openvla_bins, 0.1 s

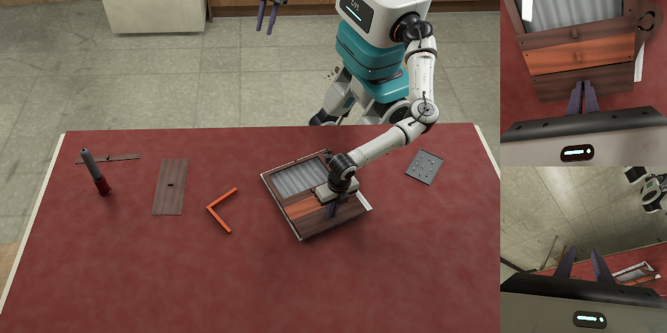R 58 -568 1695, -21 84 50, 85 41 -34, 40. L 270 158 1368, 2 61 79, 91 -34 24, 7. Base. Camera 1235, -2 -61 -79

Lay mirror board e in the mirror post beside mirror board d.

128 128 128 128 128 128 79 128 128 129 128 128 128 0 128 128 128
